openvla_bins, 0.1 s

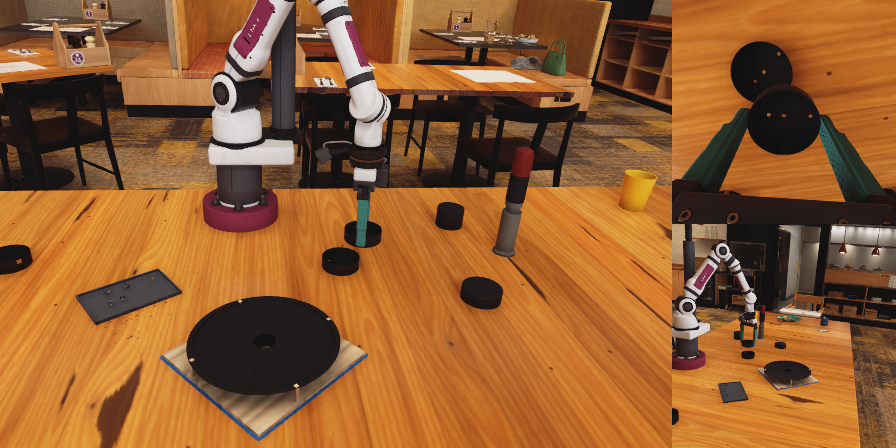R 52 12 1004, -3 89 45, 12 -44 89, 72. Camera 519, 4 -90 -44

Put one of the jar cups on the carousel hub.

121 130 117 127 151 139 198
